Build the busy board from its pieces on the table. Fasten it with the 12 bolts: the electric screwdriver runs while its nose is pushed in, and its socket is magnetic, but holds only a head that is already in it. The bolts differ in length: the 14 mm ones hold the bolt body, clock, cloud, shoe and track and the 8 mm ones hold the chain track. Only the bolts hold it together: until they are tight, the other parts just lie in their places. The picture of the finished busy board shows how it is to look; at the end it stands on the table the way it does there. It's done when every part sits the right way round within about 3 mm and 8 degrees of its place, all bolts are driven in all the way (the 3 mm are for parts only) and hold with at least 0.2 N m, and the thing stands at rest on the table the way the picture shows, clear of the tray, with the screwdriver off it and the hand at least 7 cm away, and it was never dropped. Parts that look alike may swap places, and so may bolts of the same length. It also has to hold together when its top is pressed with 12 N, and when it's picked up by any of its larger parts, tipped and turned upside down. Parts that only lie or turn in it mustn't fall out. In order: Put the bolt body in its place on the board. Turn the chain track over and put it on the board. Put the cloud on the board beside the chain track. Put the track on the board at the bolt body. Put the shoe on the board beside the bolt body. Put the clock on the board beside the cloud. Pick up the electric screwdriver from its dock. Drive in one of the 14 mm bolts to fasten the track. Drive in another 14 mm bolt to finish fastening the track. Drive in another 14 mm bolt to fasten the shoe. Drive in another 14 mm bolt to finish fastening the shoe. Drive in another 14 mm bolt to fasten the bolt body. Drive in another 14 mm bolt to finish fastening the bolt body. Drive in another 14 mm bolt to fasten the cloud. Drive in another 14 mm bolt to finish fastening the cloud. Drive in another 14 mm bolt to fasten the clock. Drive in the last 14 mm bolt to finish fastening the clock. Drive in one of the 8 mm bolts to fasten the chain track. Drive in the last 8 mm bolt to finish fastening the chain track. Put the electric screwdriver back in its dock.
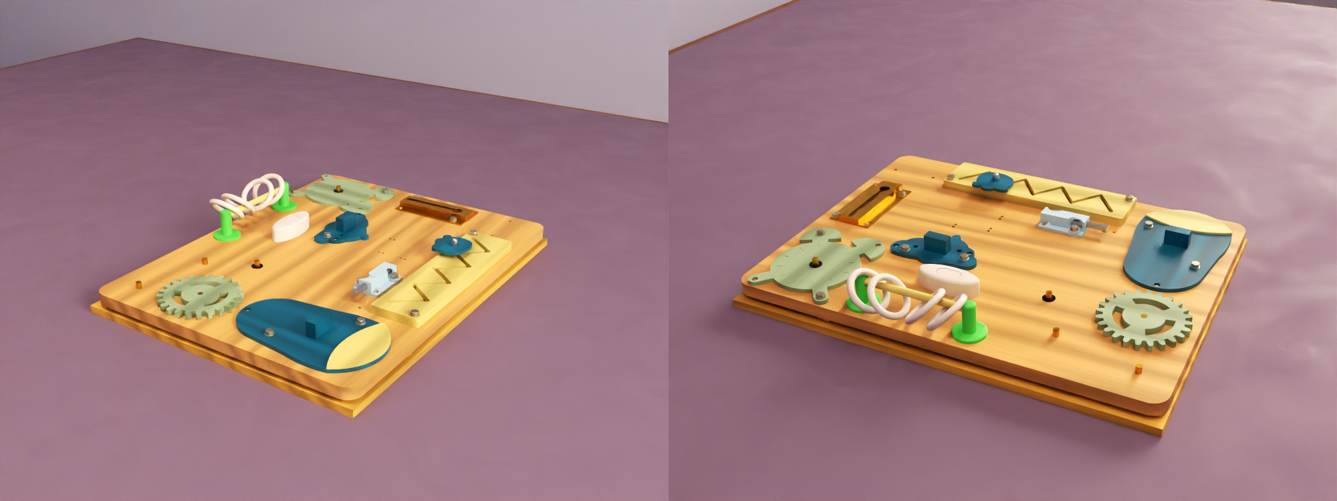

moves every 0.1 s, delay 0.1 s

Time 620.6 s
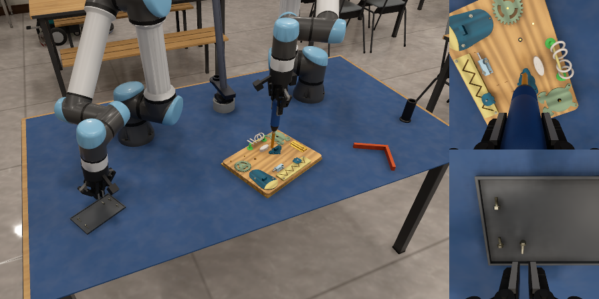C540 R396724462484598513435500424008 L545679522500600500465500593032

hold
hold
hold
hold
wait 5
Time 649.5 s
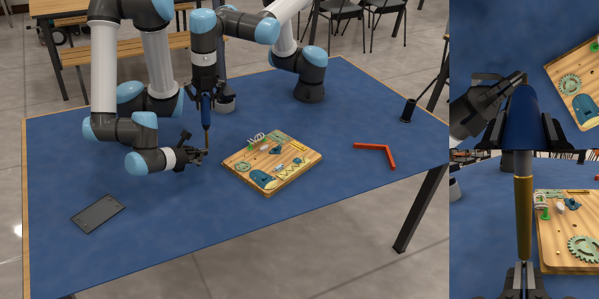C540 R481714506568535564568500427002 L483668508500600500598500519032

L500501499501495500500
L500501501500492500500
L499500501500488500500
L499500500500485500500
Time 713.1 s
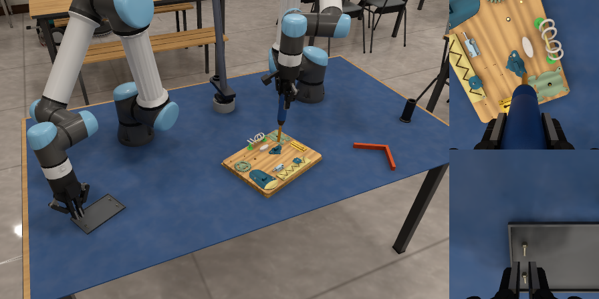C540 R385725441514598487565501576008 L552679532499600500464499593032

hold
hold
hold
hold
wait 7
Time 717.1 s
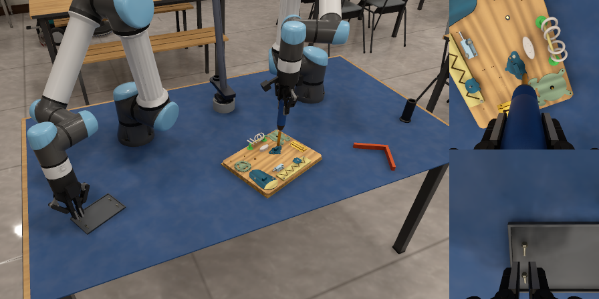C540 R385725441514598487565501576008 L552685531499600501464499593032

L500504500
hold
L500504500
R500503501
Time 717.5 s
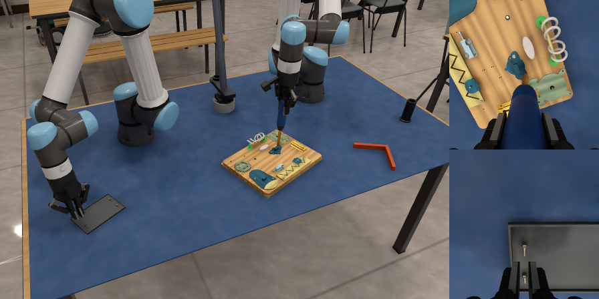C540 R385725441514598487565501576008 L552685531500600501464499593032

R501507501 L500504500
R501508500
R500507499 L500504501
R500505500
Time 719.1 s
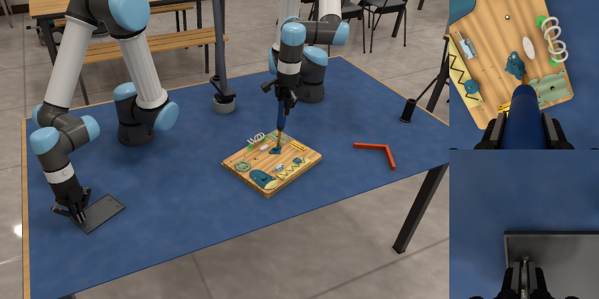C540 R385729442515598486565501576005 L552686531500600501464499593032

L500504500
R500501500500500500497 L500504500
hold
R500501500500500500504
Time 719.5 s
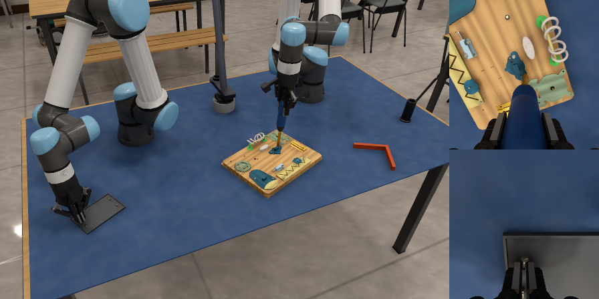C540 R385730442515598486565501576002 L552686531500600501464499593032

R500500500500500500497
R501501500500500500504 L500504500
hold
R500501500500500500497
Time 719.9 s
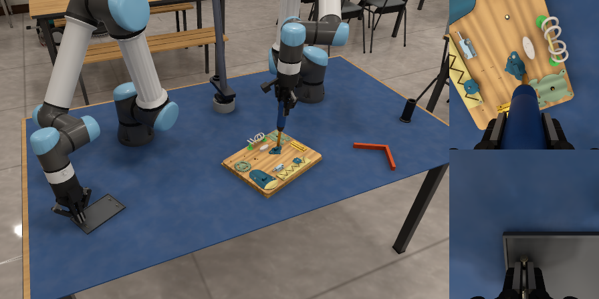C540 R385730441514598486565501576005 L552686531500600501464499593032

hold
L500504500
hold
hold
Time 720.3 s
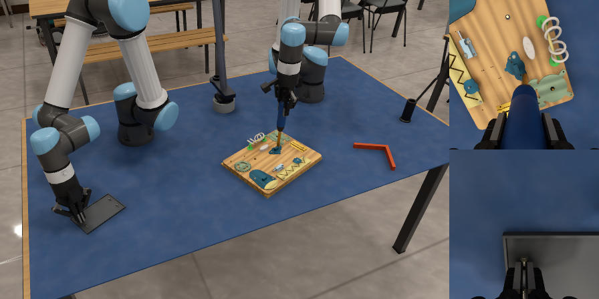C540 R385730442514598486565501576002 L552686531500600501463499593032

hold
hold
hold
hold
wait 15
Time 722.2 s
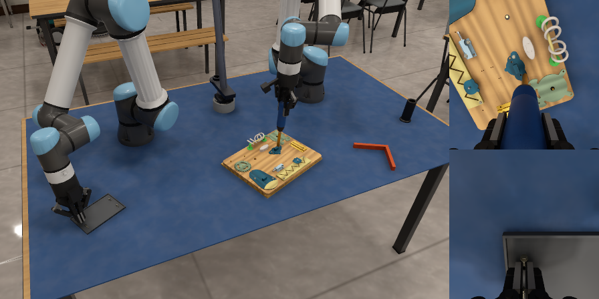C540 R385730442514598486565501576002 L552686531500600501464499593032

hold
hold
hold
hold
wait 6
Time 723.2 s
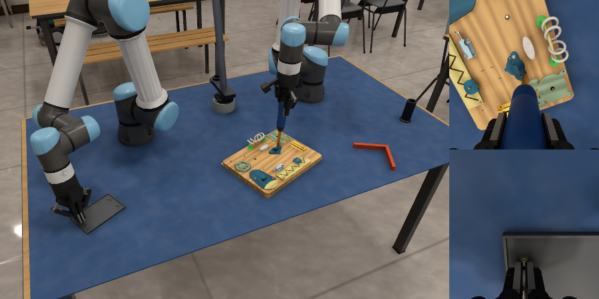C540 R385730442514598486565501576002 L552686531500600501464499593032

hold
hold
hold
hold
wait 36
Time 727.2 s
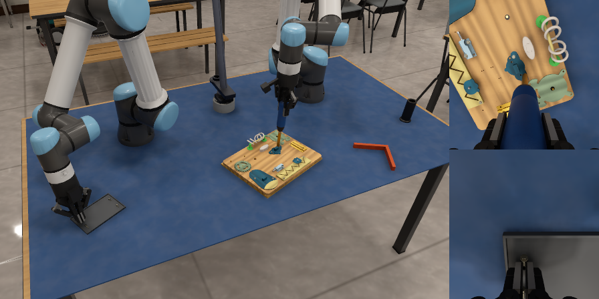C540 R385730442514598486565501576002 L552686531500600501464499593032

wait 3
R500500500
R500495500 L500499500
R501488501501500500500 L500491500
R508483506504503500500 L497478500499502500500
R518481514507507501500 L494464500499505500500
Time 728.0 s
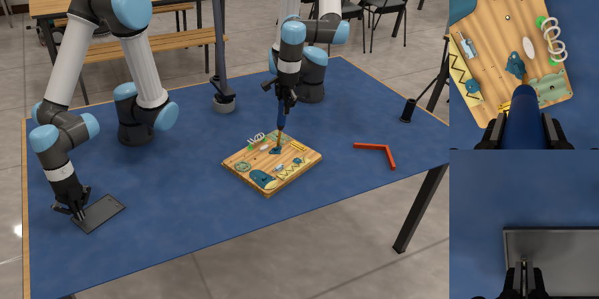C540 R386726442514598487566500575002 L552684531500600501464499593032

R525484519510509501500 L490464497500510500500
R528489519513511500500 L485474493501516500500
R528493519515512500500 L481482490501518500500
R528495520515512500500 L479486489500518500500
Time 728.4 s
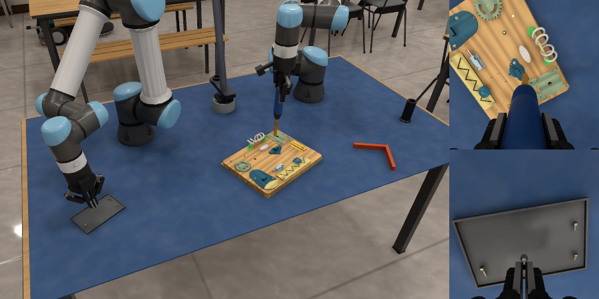C540 R397720450513599501577489563002 L547670529500600500482500598032

R528497520515512500500 L477489491500519500500
R529498520515512500500 L476492493500519500500
R529498520515512500500 L475493492500519501500
R528499519515512500500 L474493490500519501500
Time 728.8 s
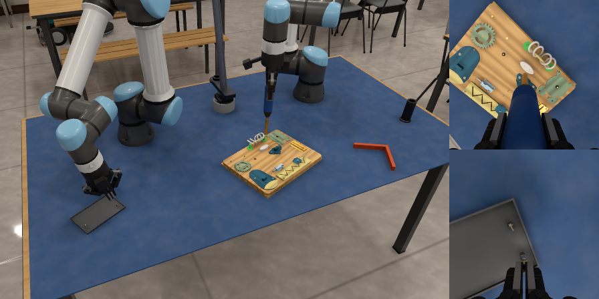C540 R410719458515597519587478545002 L536666526501600501511499599032

R528499518515512500500 L473493489500518500500
R528499518515512500500 L473494490500518500500
R528497517515513500500 L475495491500518501500
R529497516515513500500 L475496492500519501500
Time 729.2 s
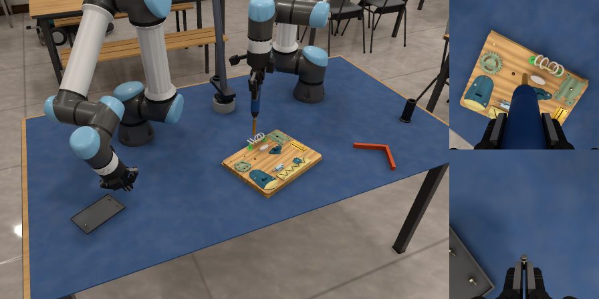C540 R422718466519591537593471522002 L525664522501600501538499592032

R530497515515512499500 L475495492500519501500
R531498515515512499500 L474494490500518500500
R531497516515513500500 L474495491499518500500
R530497517515513500500 L474496492499519500500
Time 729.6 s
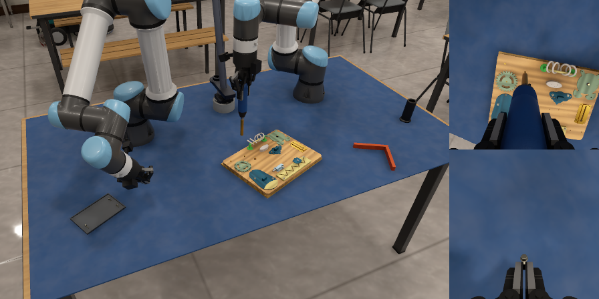C540 R435717472527582551595469498002 L513662518501600500563499578032

R529498518514513499500 L475496492500519501500
R529500518515513499500 L475497491501518501500
R529499518515512500500 L474497492500518501500
R530498519515513500500 L472498491500519500500
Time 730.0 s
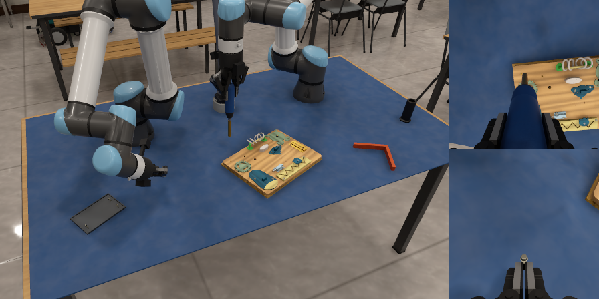C540 R448716480538570561593473474002 L502660515500600501582500557032

R530498520514513500500 L473498491500519500500
R529499521514513499500 L474500490500518500500
R528499522514513499500 L475501492499517501500
R527500524515513500500 L476505491500515501500
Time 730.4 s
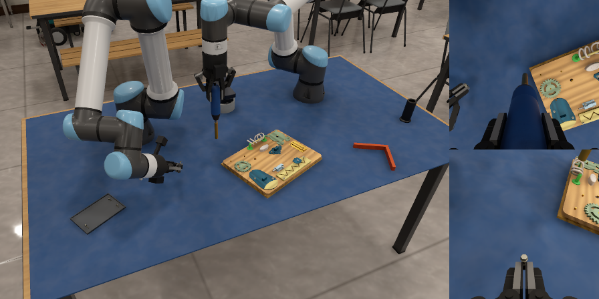C540 R461715489550556566586480452002 L490660511501600500595499531032

R526499523515513500500 L482508492500510501500
R525498521515513500500 L490511495500504500500
R524498520513512500500 L497509498
R523499520511511500500 L500506499
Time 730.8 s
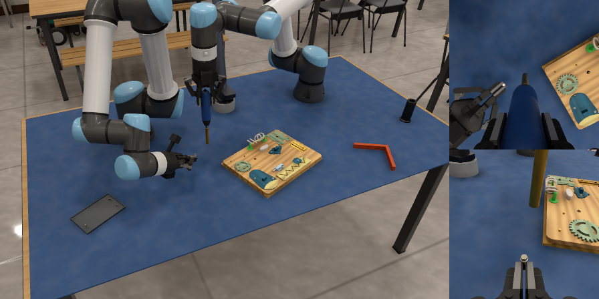C540 R472715498562542567575493435002 L483664509500600500598500519032

R519500518508508499500 L500503500500500500500
R513501513504504499500
R509501508
R505500506
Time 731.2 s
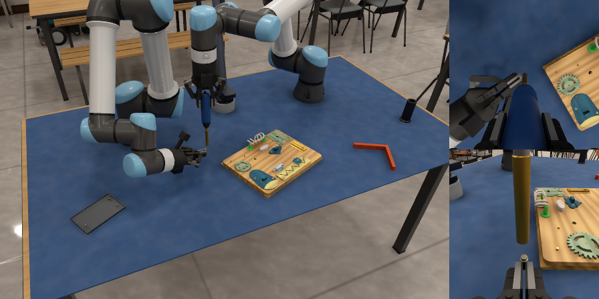C540 R480715505568535565569500428002 L483666509500600500598500519032

R502499503500501500500
hold
hold
hold
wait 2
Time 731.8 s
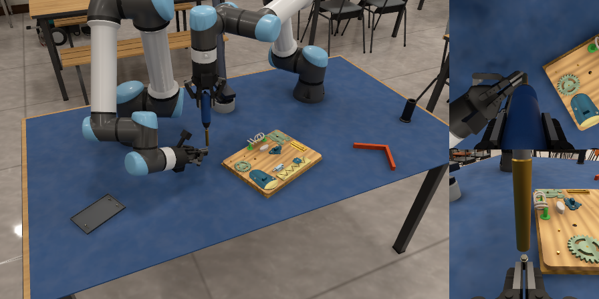C540 R481714506568535564568500427002 L483666509500600500598500519032

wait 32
L499500499
L498500497
L499501498
L500502500
L500503500
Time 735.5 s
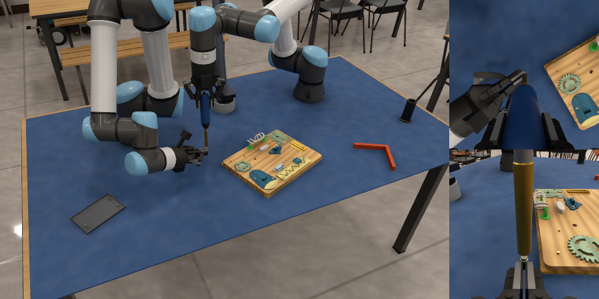C540 R481714506568535564568500427002 L483666508500600500598500519032

L500504500
L500504500
L500504500
L500503500
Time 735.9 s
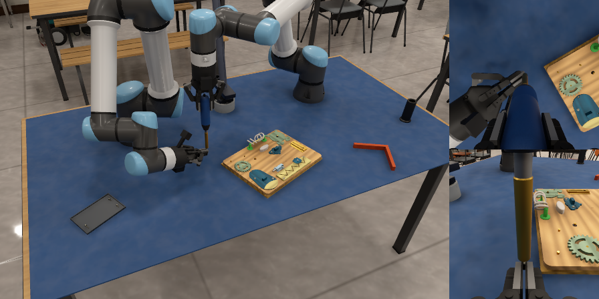C540 R481715506568536564568500427002 L483668508500600500598500519032

L500502500
L500501500500498500500
L501500500500494500500
L500501500500490500500
